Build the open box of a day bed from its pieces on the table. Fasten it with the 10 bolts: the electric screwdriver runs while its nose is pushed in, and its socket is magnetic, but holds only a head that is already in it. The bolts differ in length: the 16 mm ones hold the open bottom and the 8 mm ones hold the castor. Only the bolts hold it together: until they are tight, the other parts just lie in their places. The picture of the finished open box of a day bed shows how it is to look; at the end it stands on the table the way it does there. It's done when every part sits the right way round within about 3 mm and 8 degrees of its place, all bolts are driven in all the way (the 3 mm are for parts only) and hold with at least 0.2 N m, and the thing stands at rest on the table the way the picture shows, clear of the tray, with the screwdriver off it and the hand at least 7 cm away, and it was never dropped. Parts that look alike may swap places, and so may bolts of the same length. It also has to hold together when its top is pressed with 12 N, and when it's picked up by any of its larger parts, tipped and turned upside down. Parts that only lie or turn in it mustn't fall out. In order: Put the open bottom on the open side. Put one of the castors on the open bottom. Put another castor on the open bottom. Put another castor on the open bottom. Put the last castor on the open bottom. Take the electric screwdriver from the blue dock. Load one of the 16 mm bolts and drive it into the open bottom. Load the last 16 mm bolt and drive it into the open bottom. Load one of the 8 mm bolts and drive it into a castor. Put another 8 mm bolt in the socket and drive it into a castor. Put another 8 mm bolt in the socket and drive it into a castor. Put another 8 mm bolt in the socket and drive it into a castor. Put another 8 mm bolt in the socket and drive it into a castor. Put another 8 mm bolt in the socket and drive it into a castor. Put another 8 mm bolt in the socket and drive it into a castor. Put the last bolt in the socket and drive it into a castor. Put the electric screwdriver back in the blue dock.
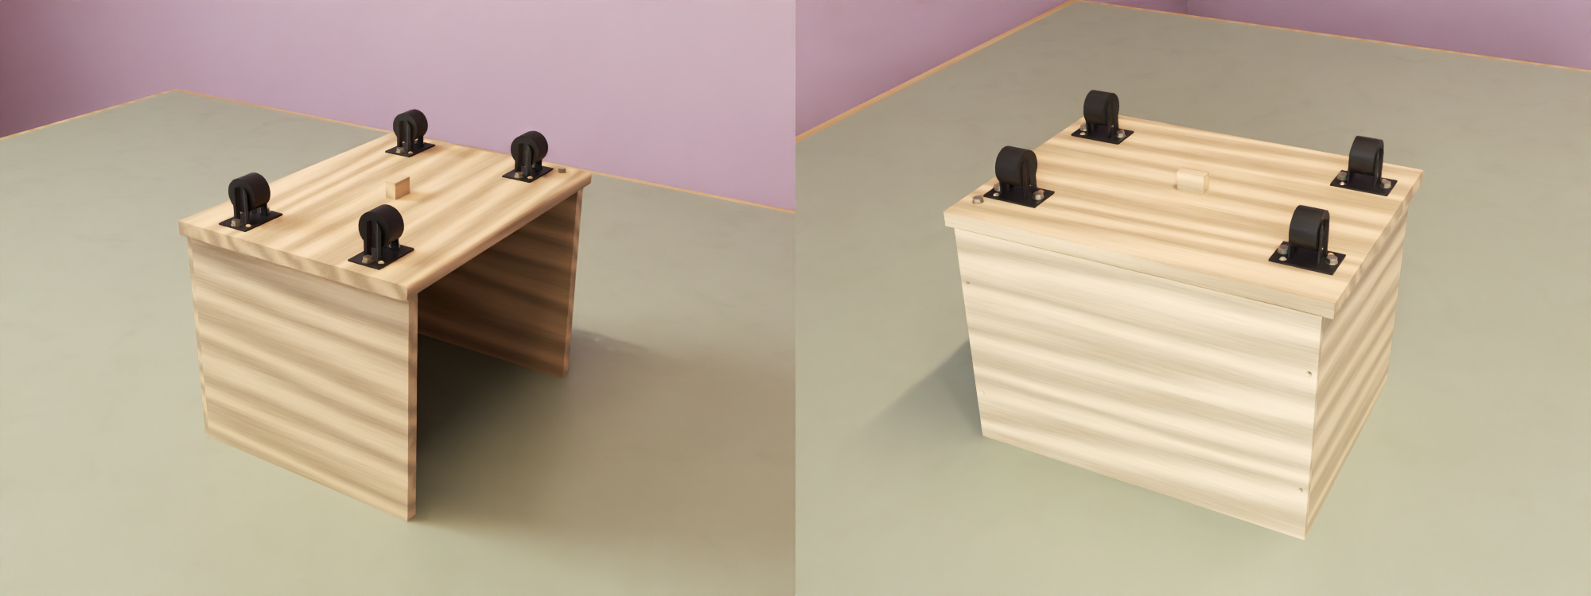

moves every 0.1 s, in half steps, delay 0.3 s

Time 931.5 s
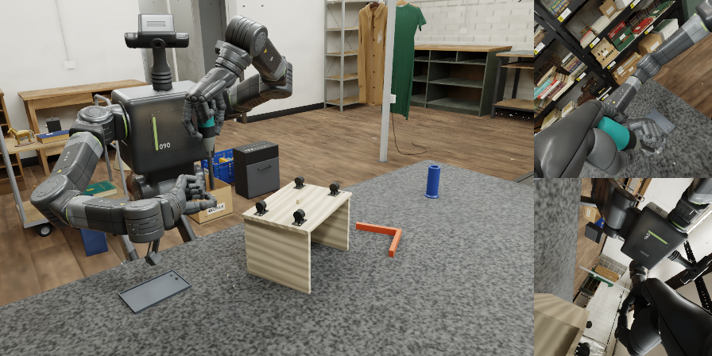C521 R466597473586520546454493589000t518539607i519551608m506545563r490543556l478542551e374594471 L470563471498600499588502548029t515477624i524433625m506433625r490457556l478459551e504541548

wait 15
L499498504
L498504502
L498508502
L498510502
L499506504
L501502504
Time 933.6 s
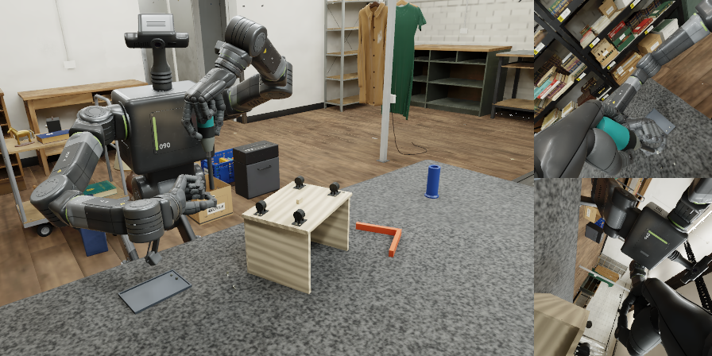C521 R466597473586520546454493589000t518539607i519551608m506545563r490543556l478542551e374594471 L470564471498600499588502548029t515477624i524433625m506433625r490457556l478459551e505541548

hold
hold
hold
hold
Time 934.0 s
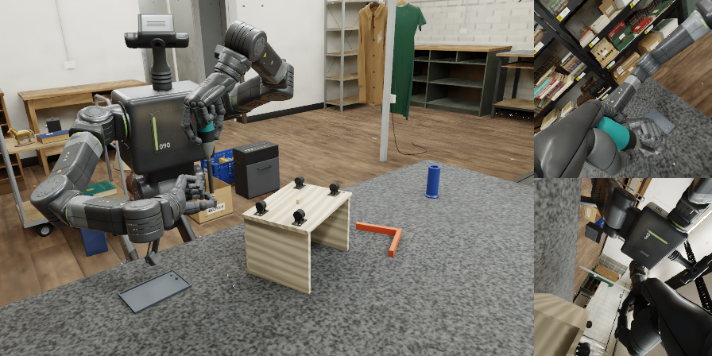C521 R466597473586520546454493589000t518539607i519551608m506545563r490543556l478542551e374594471 L470566471498600499588502548029t515477624i524433625m506433625r490457556l478459551e505542548

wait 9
L502498508
L503498512
L504500516t504474492
R501496504 L503500514
hold
L501500504t503474492
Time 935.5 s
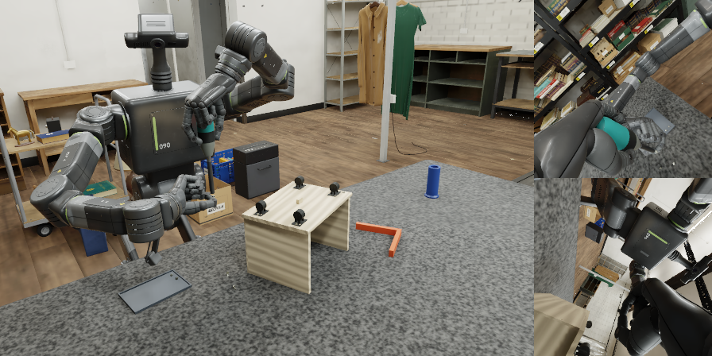C521 R466597473586520546454493589000t518539607i519551608m506545563r490543556l478542551e374594471 L470566471498600499588502548029t515477624i524433625m506433625r490457556l478459551e506543548

L500502502
L498502502
L498502502
L498502502e500498500
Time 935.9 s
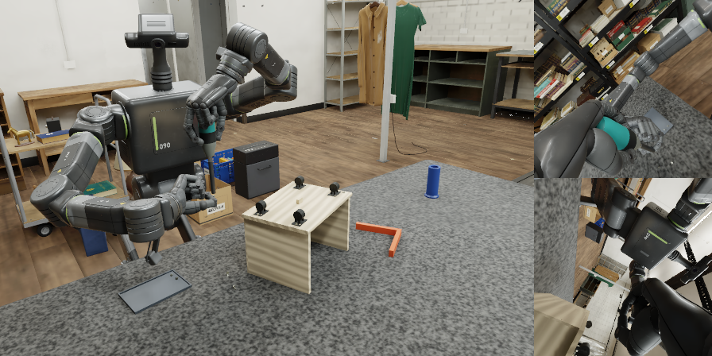C521 R466596473586520546454493589000t518539607i519551608m506545563r490543556l478542551e374594471 L470567473498600499588502548029t515477624i524433625m506433625r490457556l478459551e508543549

L500502502
L500500502
L501496504t502474492
hold
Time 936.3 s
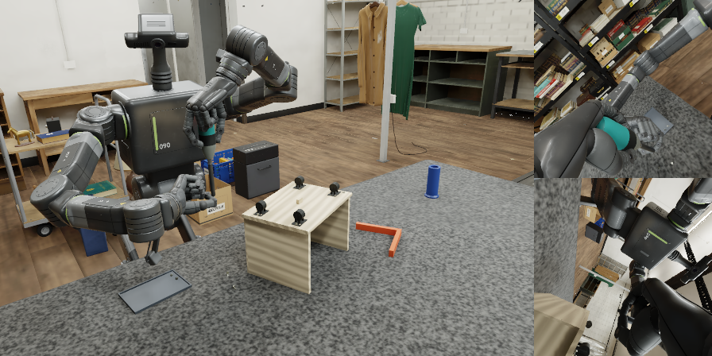C521 R466597473586520546454493589000t518539607i519551608m506545563r490543556l478542551e374594471 L470568472498600499588502548029t515477624i524433625m506433625r490457556l478459551e508544549

hold
hold
hold
hold
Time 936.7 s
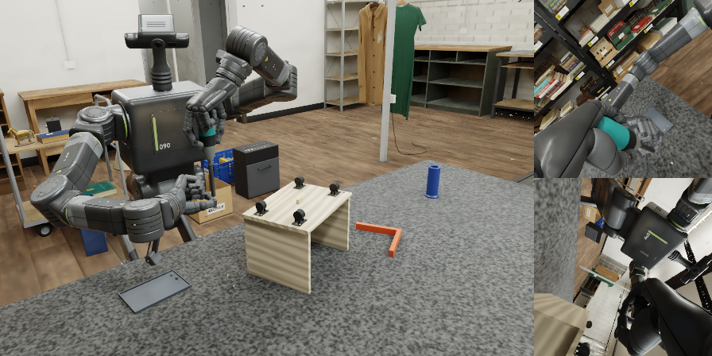C521 R466597473586520546454493589000t518539607i519551608m506545563r490543556l478542551e374595471 L470568472498600499588502548029t515477624i524433625m506433625r490457556l478459551e508543549

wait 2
Lm501512495
L501498506498496500500
L501498506498482500500
L501498504500470500500m499511496
L501498504500462500500
L500498502500462500500
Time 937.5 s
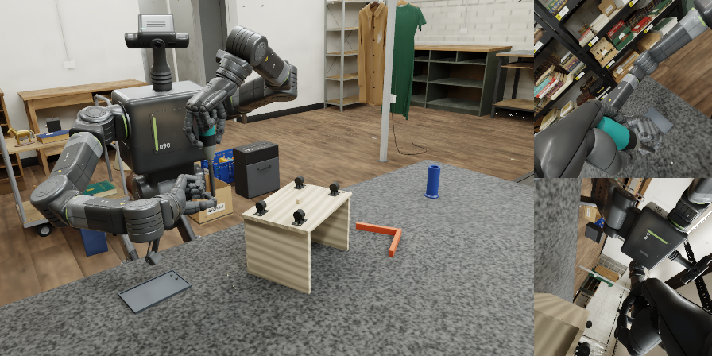C521 R466596473586520546454493589000t518539607i519551608m506545563r490543556l478542551e374595471 L470568472498600499587502549029t515477624i524433625m507433625r490457556l478459551e508543549

Rt502515491 L501498504498462500500t504474492
L501496504500462500500m500512495
L501496504500462500500
L500496502500468500500
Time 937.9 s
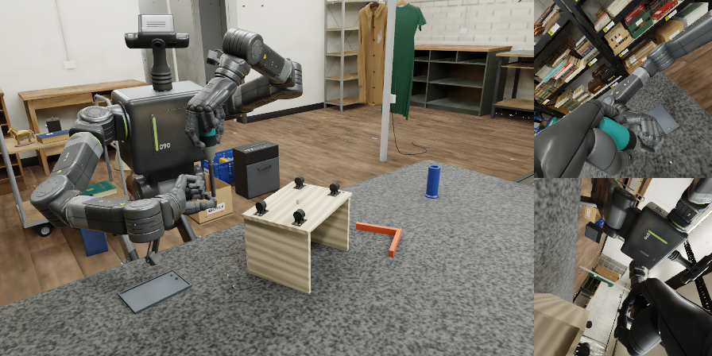C521 R466597473586520546454493589000t519539607i520551608m506545563r490543556l478542551e374595471 L470569474499600498574502567029t514477624i524433625m507433625r490457556l478459551e512542553

L500496502498480500500e502484510
L501494504
L501488504
Rt501515491 L501486504
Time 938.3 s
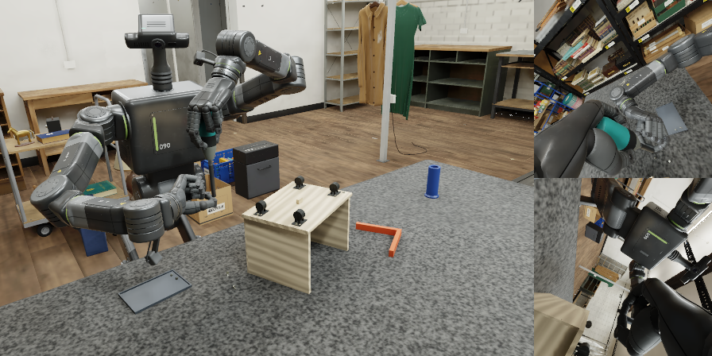C521 R466596473586520546454493589000t519539607i519551608m506545563r490543556l478542551e374595471 L470569475499600498556502583029t515477624i524433625m507433625r490457556l478459551e514539556

hold
hold
Lt504473492
hold
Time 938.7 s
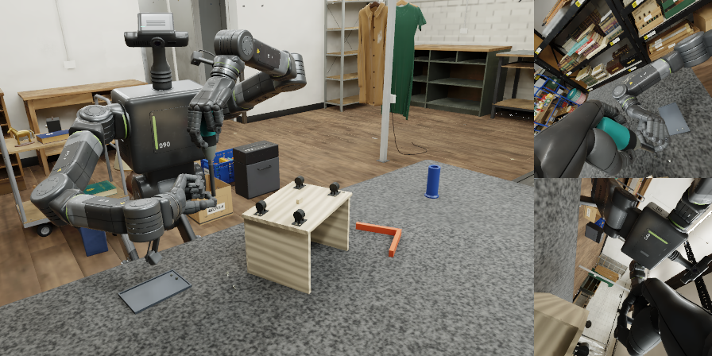C521 R466596473587520546454493589000t519539607i519551608m506545563r490543556l478542551e374594471 L470568475499600498553502585029t515477624i524433625m507433625r490457556l478459551e514537557

hold
L501496504m499511496
L501502504
L501504504500494500500
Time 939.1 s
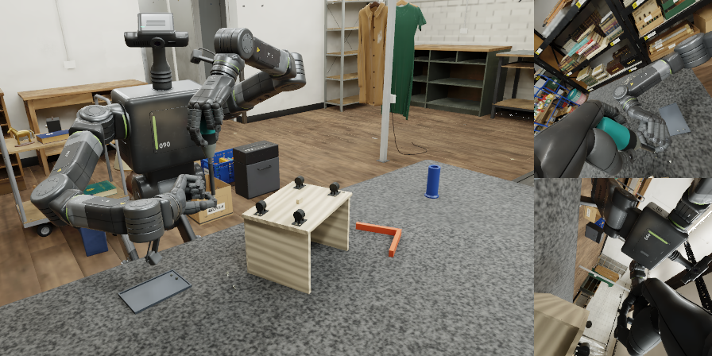C521 R466596473586520546454493589000t519539607i519551608m506545563r490543556l478542551e374594471 L470567475499600498553502585029t515477624i524433625m507433625r490457556l478459551e514537557

L500504502500480500500
L500498502500466500500
L501498504500458500500
L501496504500456500500
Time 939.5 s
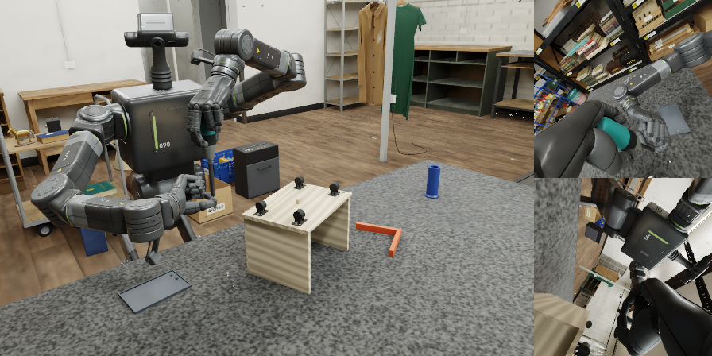C521 R466597473586520546454493589000t519539607i519551608m506545563r490543556l478542551e374594471 L470568475499600498552502585029t515477624i524433625m507433625r490457556l478459551e514537557

L503496503500456500500e486468511
L500498502500456500500
L502498502500456500500
L501496504500464500500
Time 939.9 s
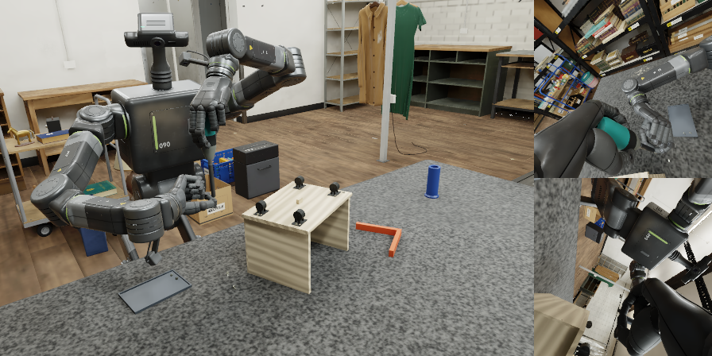C521 R466597473586520546454493589000t519539607i519551608m506545563r490543556l478542551e374594471 L469568476500600498530502595029t515477624i524433625m506433625r490457556l478459551e514533559

L501498504500478500500
L499498504
L501492504
L501488504
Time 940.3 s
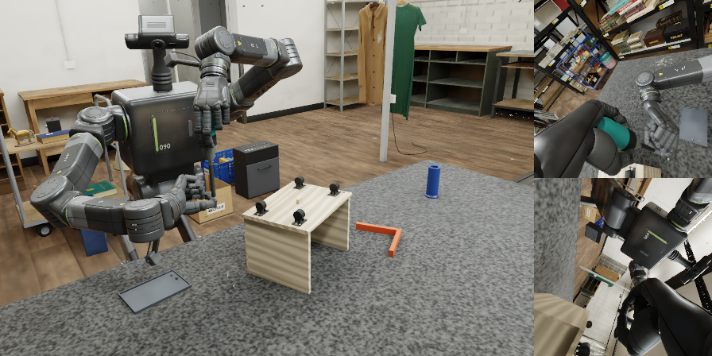C521 R466597473586520546454493589000t519539607i519551608m506545563r490543556l478542551e374595471 L468568477500600498502502600029t515477624i524433625m506433625r490457556l478459551e510527560

hold
hold
hold
hold
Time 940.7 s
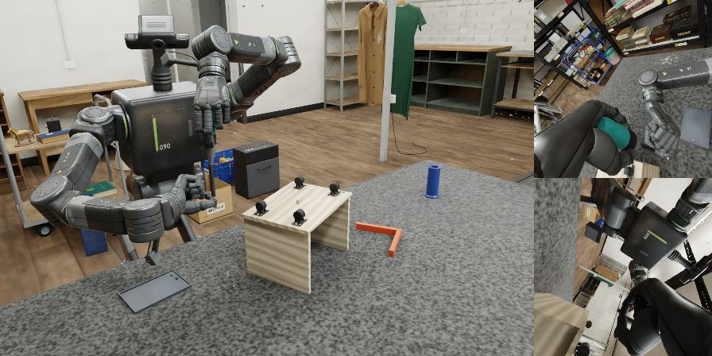C521 R466596473587520546454493589000t519539607i519551608m506545563r490543556l478542551e374595471 L468568478500600499498501600029t515477624i524433625m506433625r490457556l478459551e509527560

hold
L501498504
L501502504t503473492
Rt500515491 L501504504500508500500
L501502504500522500500e512514499
L501500504500536500500
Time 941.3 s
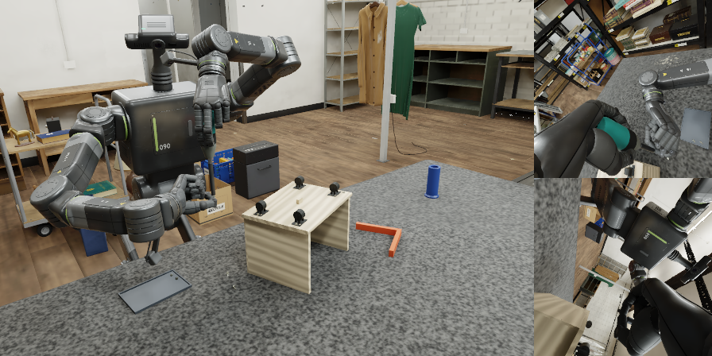C521 R466596473586520546454493589000t519539607i519551608m506545563r490543556l478542551e374595471 L467568478500600499498501600029t515477624i524433625m506433625r490457556l478459551e509526560

R501496504 L501498504498542500500
L499500504498544500500
L499498504500544500500
L501496504500544500500
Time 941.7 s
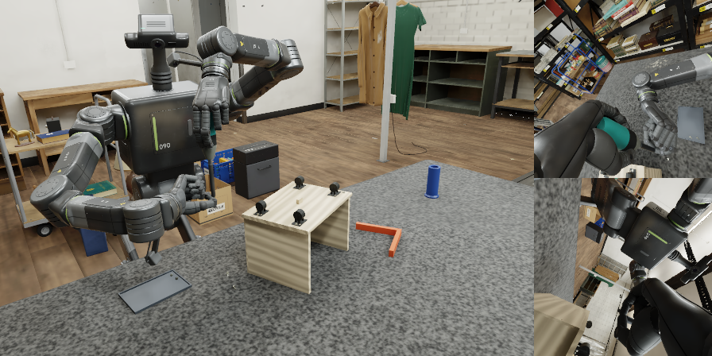C521 R466597473586520546454493589000t518539607i519551608m506545563r490543556l478542551e374595471 L468568477500600498514502599029t515477624i524433625m506433625r490457556l478459551e511529560

L499496504500542500500e503526487
L499498504498536500500
L499498504500520500500
L501498504
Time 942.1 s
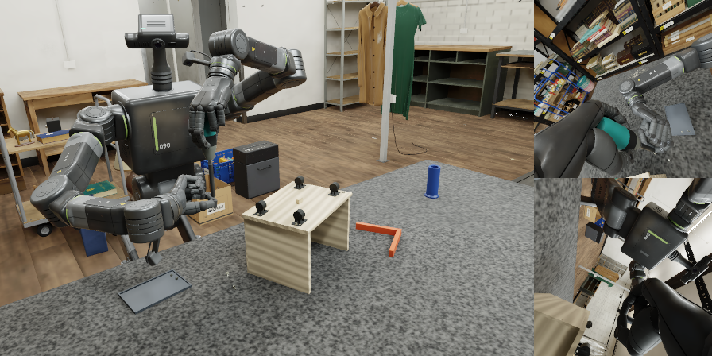C521 R466597473586520546454493589000t518539607i519551608m506545563r490543556l478542551e374595471 L470569476499600498542502591029t515477624i524433625m506433625r490457556l478459551e514535558

L501490504
L501488504
hold
hold
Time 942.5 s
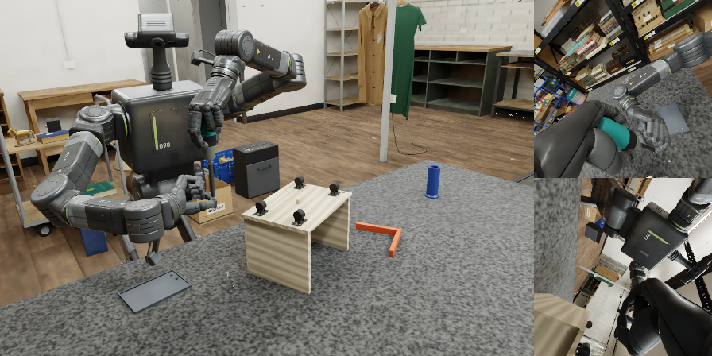C521 R466597473586520546454493589000t518539607i519551608m506545563r490543556l478542551e374594471 L470569475499600499553502585029t515477624i524433625m506433625r490457556l478459551e514538557

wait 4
L499500504
L499504504498506500500
L501504504500518500500t502473492
L500498502500530500500
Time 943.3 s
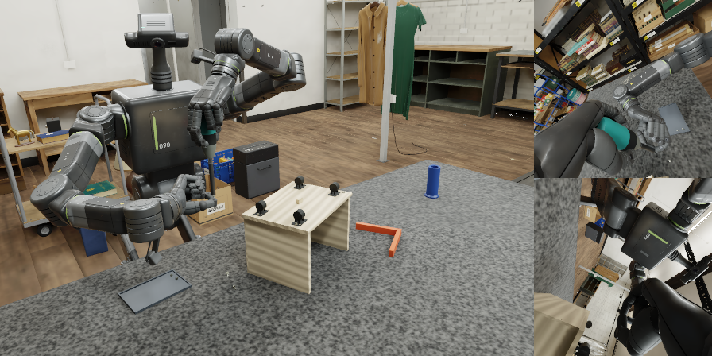C521 R466596473586520546454493589000t518539607i519551608m506545563r490543556l478542551e374594471 L470568475499600499553502585029t515477624i524433625m506433625r490457556l478459551e514537557

Ri503485488 L500498502500538500500
L499496504498540500500
L501496506500538500500t503473492
L499496506500538500500e481510480
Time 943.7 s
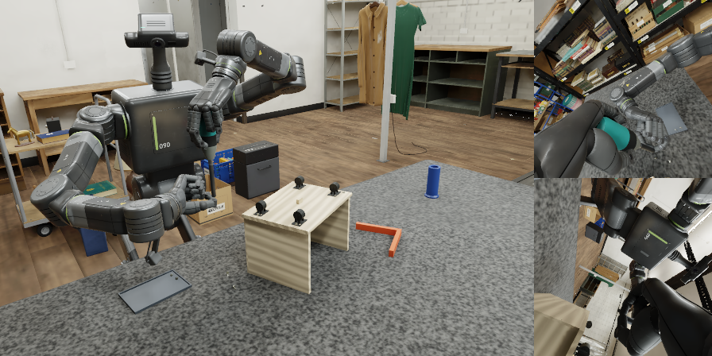C521 R466597473586520546454493589000t518539607i519551608m506545563r490543556l478542551e374594471 L470569475499600499561502579029t515477624i524433625m506433625r490457556l478459551e514540556

L499496504500538500500
L499498504500532500500
L499500504500520500500
L501496504
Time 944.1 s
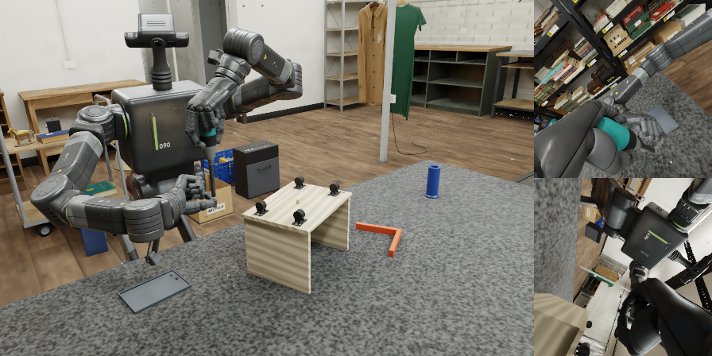C521 R466597473587520546454493589000t518539607i519551609m506545563r490543556l478542551e374594471 L470569473498600499579502561029t515477624i524433625m506433625r490457556l478459551e511543552

L501490504
L501486504
hold
L501492504
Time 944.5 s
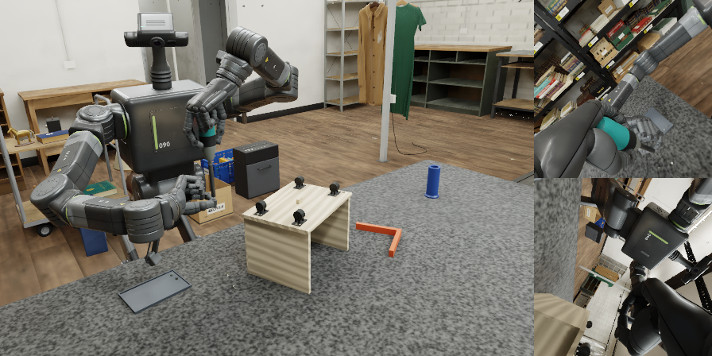C521 R466597473586520546454493589000t518539607i519551608m506545563r490543556l478542551e374594472 L470569472498600499588502548029t515477624i524433625m506433625r490457556l478459551e509544549

hold
Lt504473492
hold
L501496504
L501502504
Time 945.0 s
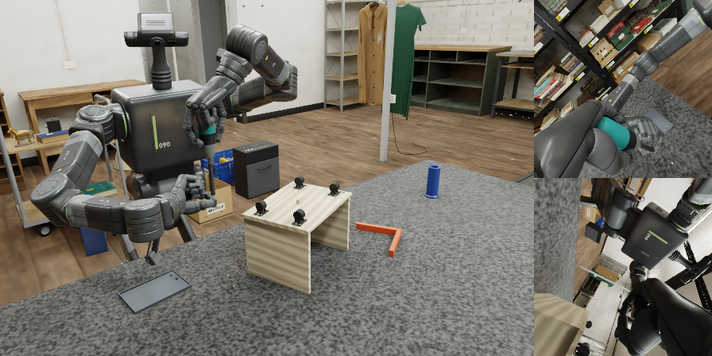C521 R466596473586520546454493589000t518539607i519551608m506545563r490543556l478542551e374594471 L470568472498600499588502548029t515477624i524433625m506433625r490457556l478459551e508543549

L501508504
hold
hold
L501498504
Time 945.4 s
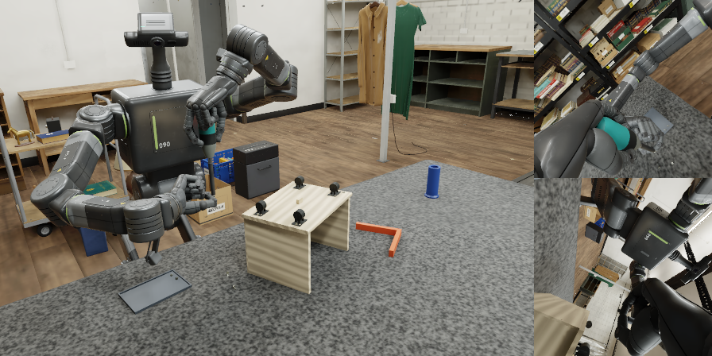C521 R466596473586520546454493589000t518539607i519551608m506545563r490543556l478542551e374594471 L470568472498600499588502548029t515477624i524433625m506433625r490457556l478459551e508543549

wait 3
L501490504
L501486504
hold
hold
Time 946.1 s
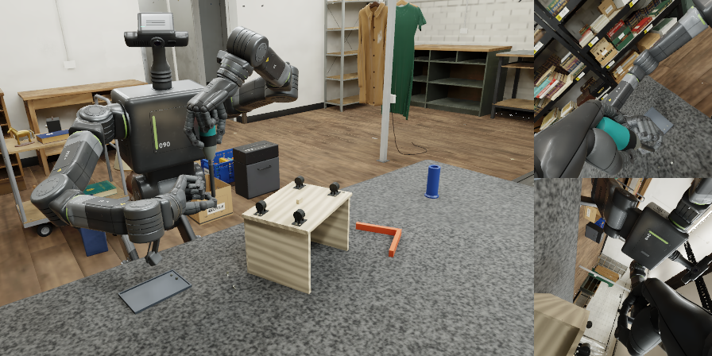C521 R466597473586520546454493589000t518539607i519551608m506545563r490543556l478542551e374594472 L471569472498600499588502548029t515477624i524433625m506433625r490457556l478459551e509544549

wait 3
L499492504
L501486504
L500478500
L499474496
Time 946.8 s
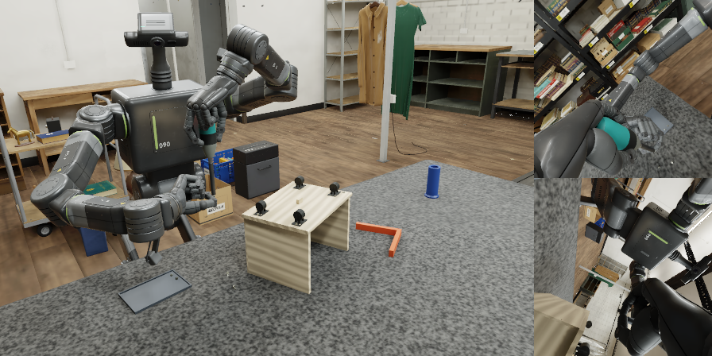C521 R466596473586520546454493589000t518539607i519551608m506545563r490543556l478542551e374594471 L471568472498600499588502548029t515477624i524433625m506433625r490457556l478459551e508543549

L496476493498500502500
L497484497
hold
R501498504t500514491
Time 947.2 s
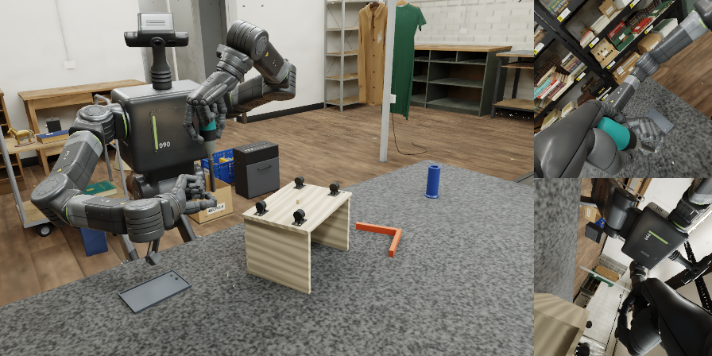C521 R466596473586520546454493589000t518539607i519551608m506545563r490543556l478542551e374594471 L471565472498600499588503548029t515477624i524433625m506433625r490457556l478459551e506542549

R501498504
hold
hold
Lt503473492
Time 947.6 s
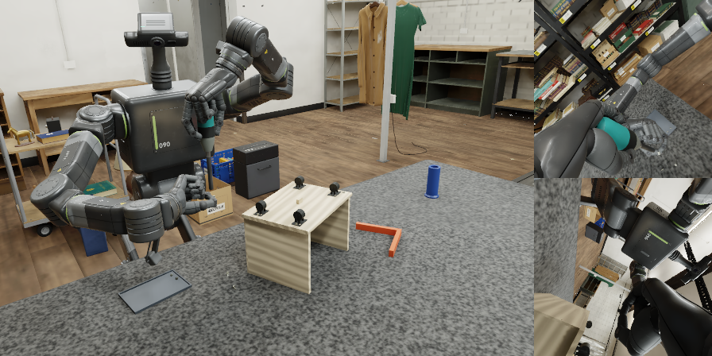C521 R466597473586520546454493589000t518539607i519551608m506545563r490543556l478542551e374594471 L470563471497600498588504548029t515477624i524433625m506433625r490457556l478459551e505541548

hold
hold
Lt503473491
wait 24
Rt501514492 Lt502473492
hold
hold
Li497514496
Lt503473491
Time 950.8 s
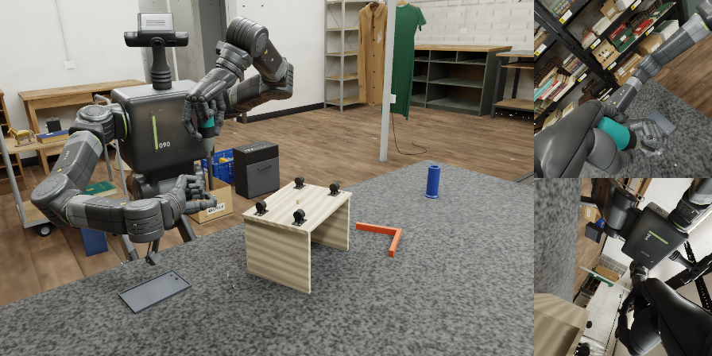C521 R466597473586520546454493589000t517539607i519551609m506545563r490543556l478542551e374594471 L470563471497600498588504548029t515477624i524433625m506433625r490457556l478459551e505541548

Li498514496
hold
hold
hold
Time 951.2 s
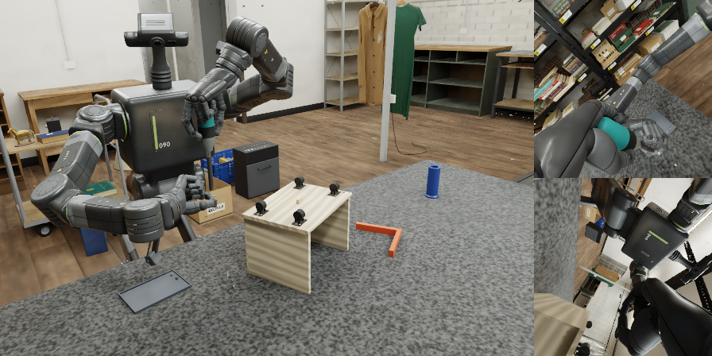C521 R466597473586520546454493589000t517539607i519551609m506545563r490543556l478542551e374594471 L470563471497600498588504548030t514477624i523433625m506433625r490457556l478459551e505541548

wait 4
Lt504473492
hold
hold
hold
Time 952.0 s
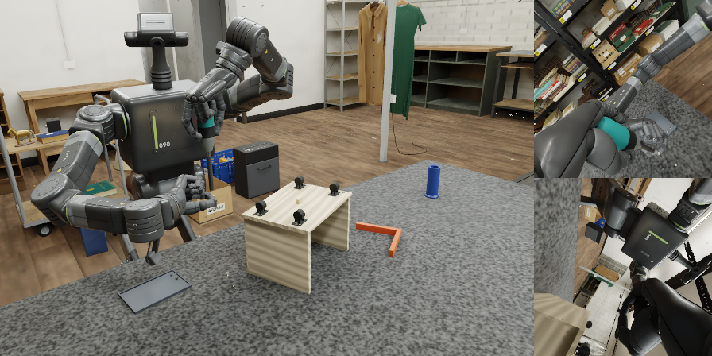C521 R466597473586520546454493589000t517539607i519551609m506545563r490543556l478542551e374594471 L470563471497600498588504548029t515477624i524433625m506433625r490457556l478459551e505541548

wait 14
Lt502473491
hold
hold
hold
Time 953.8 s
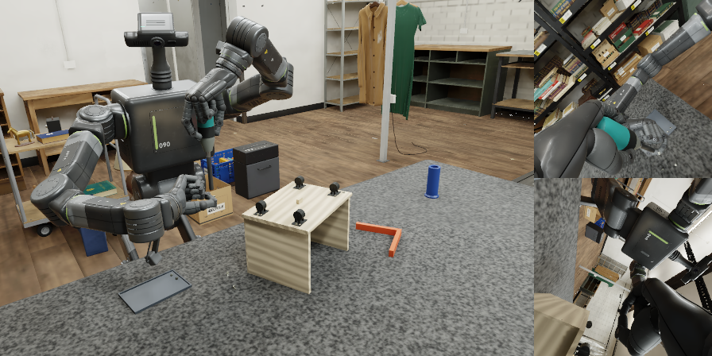C521 R466597473586520546454493589000t517539607i519551609m506545563r490543556l478542551e374594471 L470563471497600498588504548029t515477624i524432625m506433625r490457556l478459551e505541548

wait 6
Lt503473492
hold
hold
hold
Lt504473491
hold
hold
hold
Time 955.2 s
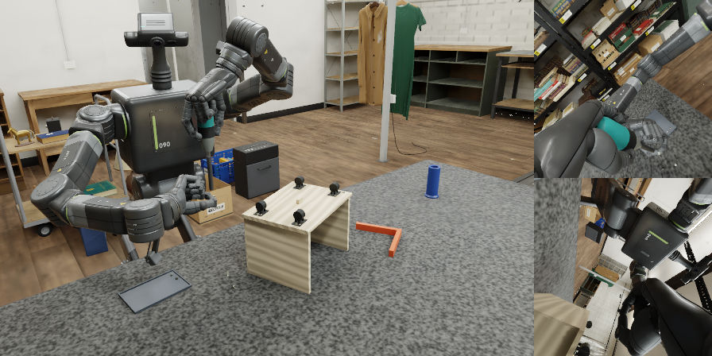C521 R466597473586520546454493589000t517539607i519551609m506545563r490543556l478542551e374594471 L470563471497600498588504548029t515477624i524433625m506433625r490457556l478459551e505541548

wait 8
Lt502473492
hold
hold
Lt503473491
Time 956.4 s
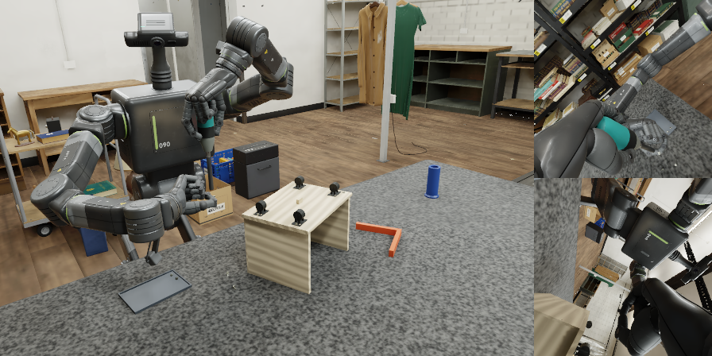C521 R466597473586520546454493589000t517539607i519551609m506545563r490543556l478542551e374594471 L470563471497600498588504548029t515477624i524432625m506433625r490457556l478459551e505541548

L499498504
L499502506
L500508508
L502510508
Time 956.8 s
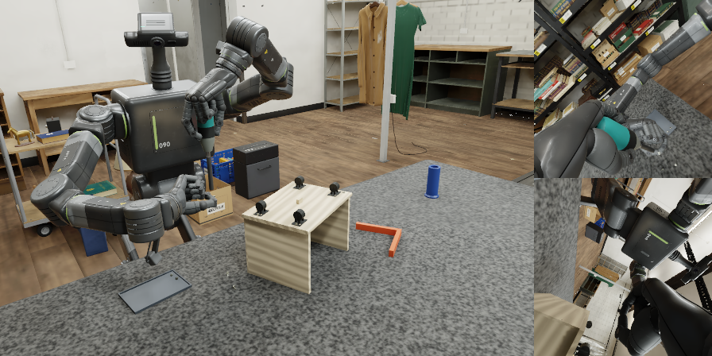C521 R466597473586520546454493589000t517539607i519551609m506545563r490543556l478542551e374594471 L470563471497600498588504548029t515477624i524432625m506433625r490457556l478459551e505541548

L501508506
hold
L499498504
hold
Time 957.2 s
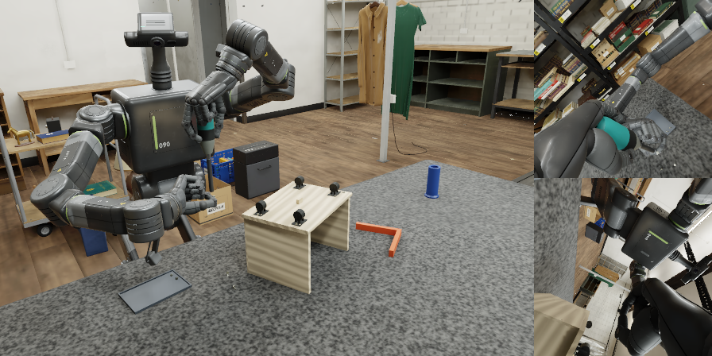C521 R466597473586520546454493589000t517539607i519551609m506545563r490543556l478542551e374594471 L470565471497600498588503548029t515477624i524432625m506432625r490457556l478459551e506543548

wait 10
L501496506
L502498510
L503498512
Ri503485487 L503500514e510498508
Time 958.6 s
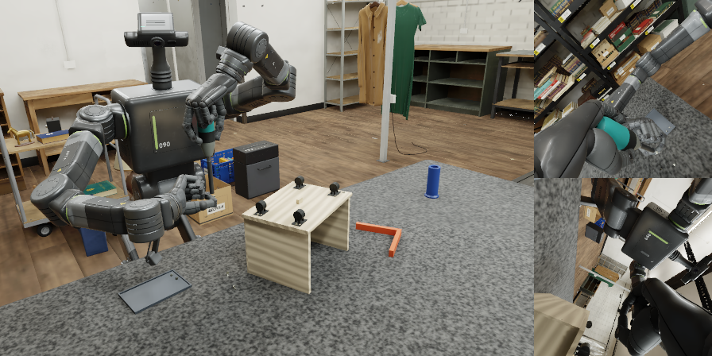C521 R466597473586520546454493589000t517539607i519551609m506545563r490543556l478542551e374594471 L470566471497600498588504548029t515477624i524432625m506432625r490457556l478459551e507543549

L503500512
L504502507
L501502504
L500502502
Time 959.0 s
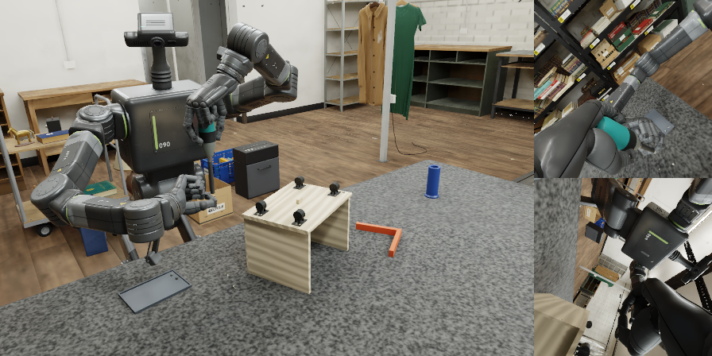C521 R466597473586520546454493589000t517539607i519551609m506545563r490543556l478542551e374594472 L470567473497600498588504548029t515477624i524432625m506432625r490457556l478459551e508543550

L498502502
L500502502
L500502502
L500500502
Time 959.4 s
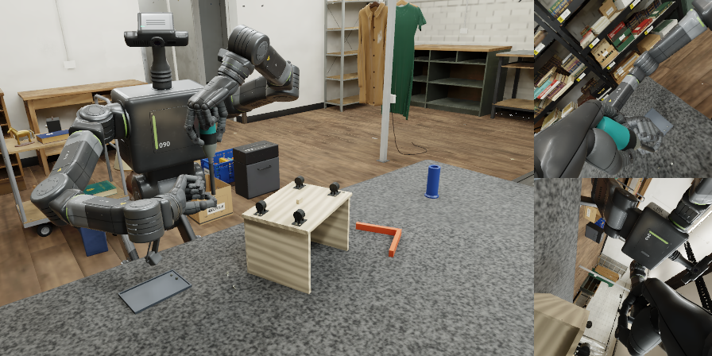C521 R466597473586520546454493589000t517540607i519551609m506545563r490543556l478542551e374594472 L471568473497600498588504548029t515477624i524432625m506432625r490457556l478459551e509544550

L498502502
L501496504
hold
hold
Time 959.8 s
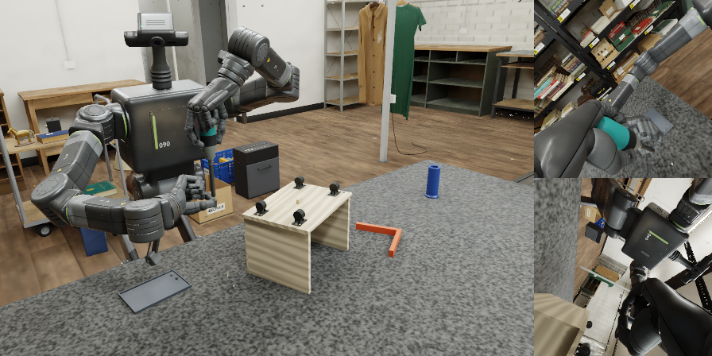C521 R466597473586520546454493589000t517539607i520551608m506545563r490543556l478542551e374594472 L471569473497600498588504548029t515477624i524432625m506432625r490457556l478459551e509544550

hold
L499496504
hold
hold
hold
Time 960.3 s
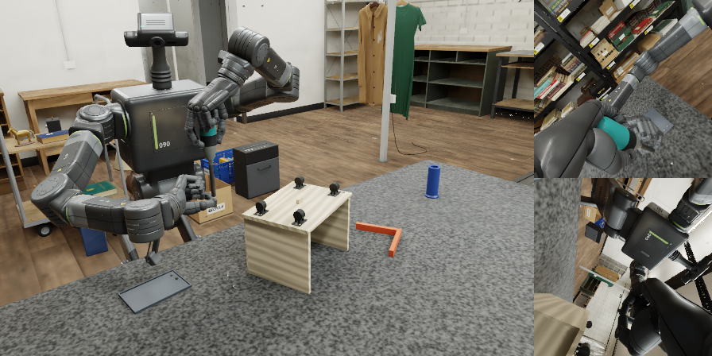C521 R466597473586520546454493589000t517540607i520551609m506545563r490543556l478542551e374594472 L471569473497600498588503548029t515477624i524432625m506432625r490457556l478459551e509544550

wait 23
Rt502514492
hold
hold
hold
L499498506500492500500
L499498506500480500500
Ri503485487 L501496506500468500500
L503496503500464500500
L502496502500464500500
